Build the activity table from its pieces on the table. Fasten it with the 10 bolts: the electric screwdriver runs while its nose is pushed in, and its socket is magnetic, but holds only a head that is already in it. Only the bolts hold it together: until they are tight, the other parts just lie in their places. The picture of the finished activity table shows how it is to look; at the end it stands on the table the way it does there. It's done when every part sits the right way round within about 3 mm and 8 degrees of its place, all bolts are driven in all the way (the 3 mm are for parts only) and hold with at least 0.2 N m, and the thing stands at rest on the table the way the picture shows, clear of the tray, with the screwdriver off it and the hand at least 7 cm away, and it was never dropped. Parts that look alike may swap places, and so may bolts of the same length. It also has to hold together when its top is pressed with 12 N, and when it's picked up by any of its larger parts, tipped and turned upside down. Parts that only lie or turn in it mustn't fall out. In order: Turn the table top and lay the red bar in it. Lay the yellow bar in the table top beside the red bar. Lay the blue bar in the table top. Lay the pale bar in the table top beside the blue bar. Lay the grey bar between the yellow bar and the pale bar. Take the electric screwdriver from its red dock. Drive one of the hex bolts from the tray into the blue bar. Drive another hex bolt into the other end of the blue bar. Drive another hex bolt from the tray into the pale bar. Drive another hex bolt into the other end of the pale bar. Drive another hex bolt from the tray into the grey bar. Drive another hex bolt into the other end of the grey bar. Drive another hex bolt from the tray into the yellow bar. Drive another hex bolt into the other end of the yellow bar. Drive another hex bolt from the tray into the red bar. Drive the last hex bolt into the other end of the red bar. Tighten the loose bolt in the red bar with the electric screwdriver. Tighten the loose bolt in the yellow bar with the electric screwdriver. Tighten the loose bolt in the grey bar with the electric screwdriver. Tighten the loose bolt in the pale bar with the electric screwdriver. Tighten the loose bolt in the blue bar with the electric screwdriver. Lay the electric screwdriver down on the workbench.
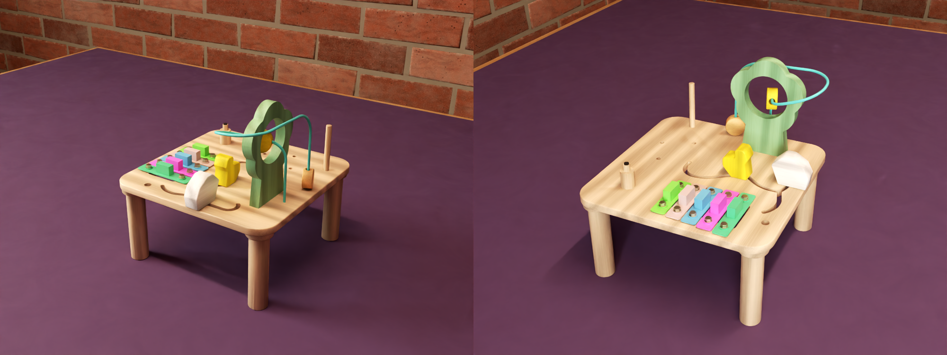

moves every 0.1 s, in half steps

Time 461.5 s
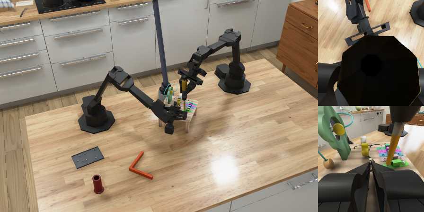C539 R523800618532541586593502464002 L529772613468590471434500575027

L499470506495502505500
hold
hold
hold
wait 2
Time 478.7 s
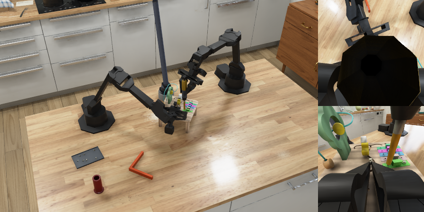C539 R523801618532541586593503464002 L529772613468590471435501576027

L495470503
hold
hold
hold
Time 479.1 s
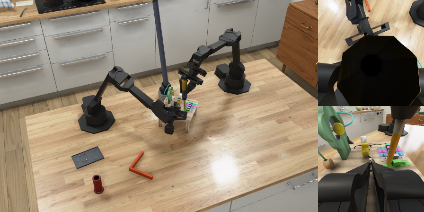C539 R523801618532541586593503464002 L529772613468590471435500576027

hold
L495472503
L497474505
L497476505
hold
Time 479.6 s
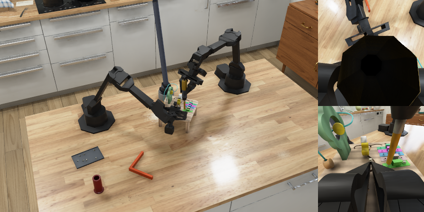C539 R523801618532541586593503464002 L529772613468590471435501576027

hold
hold
L497476507
hold
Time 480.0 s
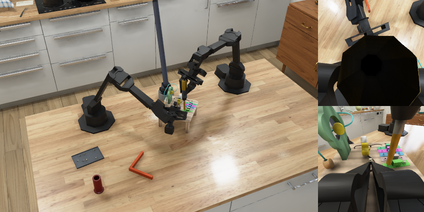C539 R523801618532541586593503464002 L529772613467590471435501576027

hold
hold
hold
hold
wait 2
